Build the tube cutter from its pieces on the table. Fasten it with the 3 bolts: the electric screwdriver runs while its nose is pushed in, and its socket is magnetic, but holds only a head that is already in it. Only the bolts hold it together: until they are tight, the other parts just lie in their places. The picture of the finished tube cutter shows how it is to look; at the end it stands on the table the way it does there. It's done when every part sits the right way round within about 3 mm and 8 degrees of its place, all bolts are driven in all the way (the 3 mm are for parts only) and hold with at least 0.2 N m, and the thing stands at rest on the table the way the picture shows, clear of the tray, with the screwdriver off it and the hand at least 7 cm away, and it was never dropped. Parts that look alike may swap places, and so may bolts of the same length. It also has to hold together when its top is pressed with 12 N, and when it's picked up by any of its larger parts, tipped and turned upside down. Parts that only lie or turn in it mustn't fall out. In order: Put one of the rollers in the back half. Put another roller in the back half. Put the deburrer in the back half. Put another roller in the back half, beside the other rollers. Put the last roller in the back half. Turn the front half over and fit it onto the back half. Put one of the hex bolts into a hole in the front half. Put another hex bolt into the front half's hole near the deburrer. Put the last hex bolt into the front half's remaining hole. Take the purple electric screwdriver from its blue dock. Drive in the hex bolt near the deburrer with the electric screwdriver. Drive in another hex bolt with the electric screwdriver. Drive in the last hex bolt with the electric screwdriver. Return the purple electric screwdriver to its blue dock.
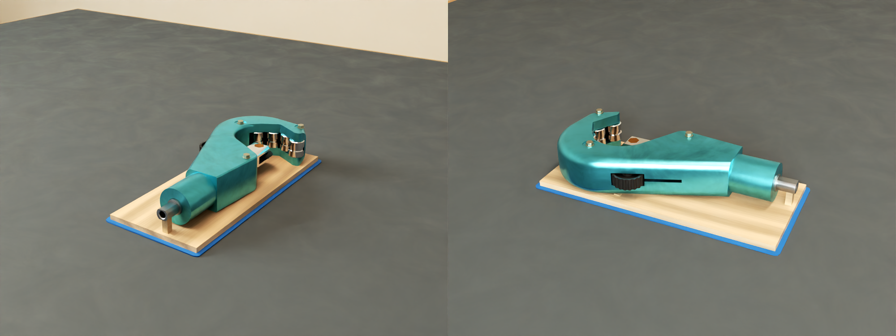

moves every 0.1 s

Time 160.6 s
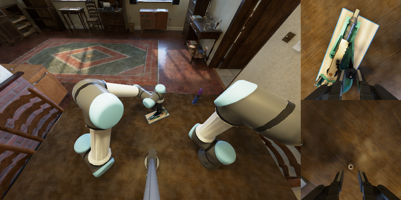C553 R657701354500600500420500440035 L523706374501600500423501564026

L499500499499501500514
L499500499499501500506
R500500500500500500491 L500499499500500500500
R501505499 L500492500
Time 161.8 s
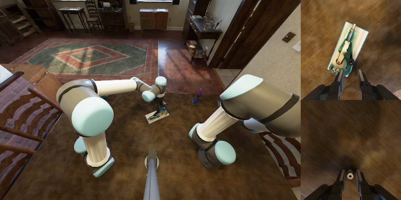C553 R658710353500600500420500440026 L523688373501600500424501565032

hold
R500500501500500500475
hold
R500500500
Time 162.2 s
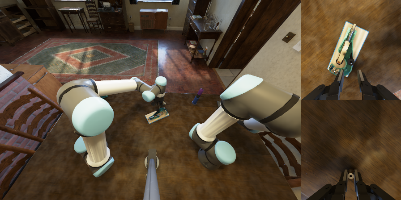C553 R658710354500600500420500440014 L523688373501600500424501565032

hold
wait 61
R500499500 L499500500
R500491500 L497499500
R499481500 L494499500
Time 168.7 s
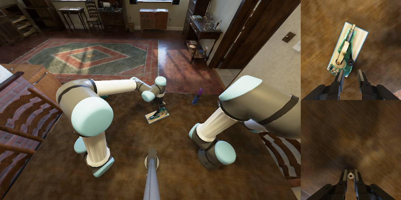C553 R658707354500600500420501440014 L522688373501600500424501565032

R489471502500499501500 L490497501
R476467503500498501500 L485496502
R463475506499497500500 L480494503
R453488509499496500500 L477493503
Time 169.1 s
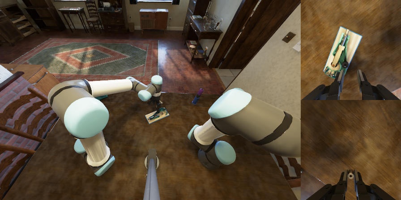C553 R648696355501600500421501438014 L516686374501600500424501565032

R449495509500495501500 L476492502
R447496509500495501500 L476492501
R448497508500496501500 L479493501
R449498508500496501500 L482494501
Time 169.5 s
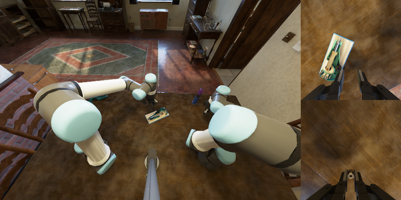C553 R625694359501600499426500433014 L506683375501600500424501565032

R447498510501496501500 L486496500500500501500
R447499512500496502500 L492497500
R447498512500496502500 L496499500
R449498511501496501500
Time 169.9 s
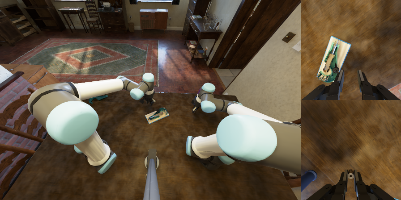C553 R599693364501600499431500428014 L501681375501600500424500565032

R447496510501495501500
R447496510500495502500
R448496509500496502500
R448497508500496501500
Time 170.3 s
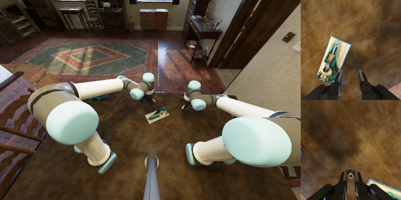C553 R579691367501600500435500424014 L501681375500600500424500565032

R447497509500496501500
R447497511500496501500
R448497511500496502500
R447498511500496502500
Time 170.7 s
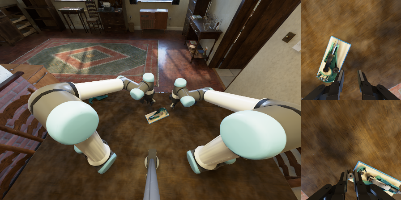C553 R553689372501600499441500420014 L501681375500600500424500565032

R450504510501496501500
R458512508501496501500
R474519505
R488522503500499501500
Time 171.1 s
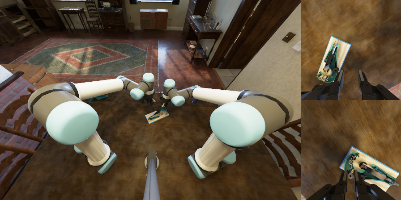C553 R538695374501600500444500417014 L501681375500600500424500565032

R497515502
hold
hold
hold
hold
R500500500 L500500500
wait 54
R500501500
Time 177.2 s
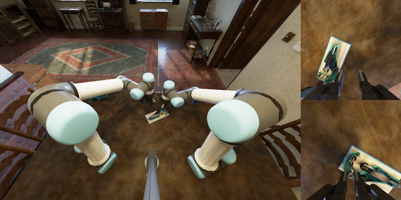C553 R537698374500600500444500417014 L501681375500600500424500565032

R500503500
R499504500501500500500
R499505500
R499505500501500500500
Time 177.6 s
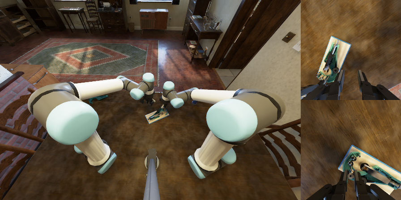C553 R537699374500600501444501417014 L501681375500600500424500565032

R500504500
R500502501
R500502501
R500502500
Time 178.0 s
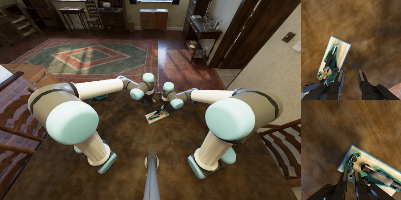C553 R537701375500600501444501417014 L501681375500600500424500565032

R500503499
R500505500
R500506500
R500505500
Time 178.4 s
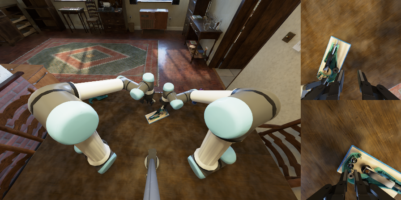C553 R537702375500600501444501417014 L501681375500600500424500565032

R500505500
R500505500
R500505500
R500505500
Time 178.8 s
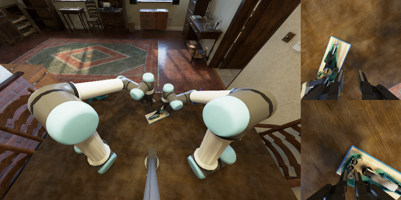C553 R537705375500600501444501417014 L501681375500600500424500565032

R500505500
R500503500
R500502500
R500501500
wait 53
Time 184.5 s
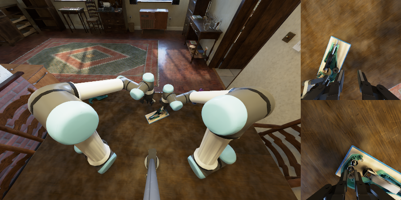C553 R537706375500600501444501417014 L501681375500600500424500565032

R500501500500500500514
R500501500500500500505
hold
hold
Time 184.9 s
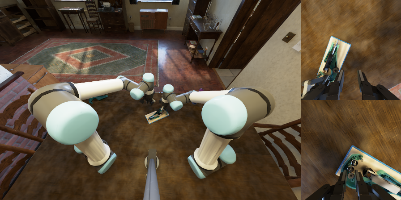C553 R537706375500600501444501417019 L501681375500600500424500565032

R500499500
R500491500
R499479500
R500467500
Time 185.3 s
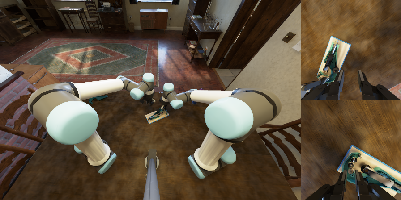C553 R537700374500600501444501417019 L501681375500600500424500565032

R503461499500500500515
R516468498500502500500
R531481498500503500500
R545492498499504500500
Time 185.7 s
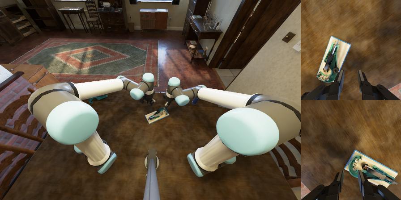C553 R547688374500600502442501419034 L501681375500600500424500565032

R552499497499505499500
R555502496499505499500
R556502497500505499500
R553501495500505499500
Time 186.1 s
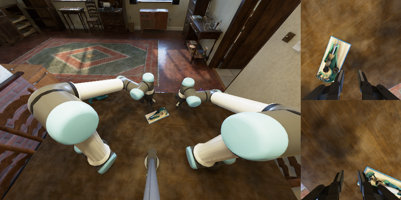C553 R571689373499600502436501423034 L501681375501600500424500565032

R552500493499505499500
R552500493499505499500
R553500494500505499500
R554499495500505499500
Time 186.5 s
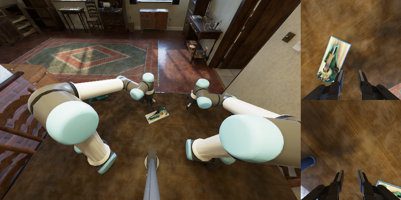C553 R593689370499600501430500428034 L501681375500600500424500565032

R554499495499505499500
R556501495499505499500
R555501495500505499500
R554500497500505499500
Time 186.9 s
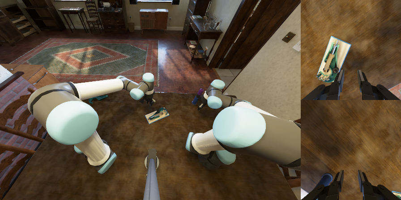C553 R618688368498600501425500434034 L501681375501600500424500565032

R554500498499505498500
R554501497499505498500
R555502495500505499500
R554501493500505499500
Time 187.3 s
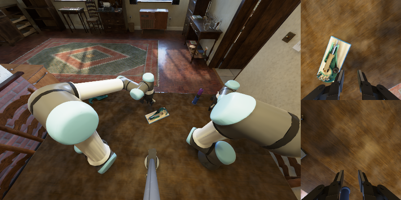C553 R642689366499600501420500440034 L501681375500600500424500565032

R553500492499505499500
R553500493499505499500
R555501495500505499500
R555502496500505499500
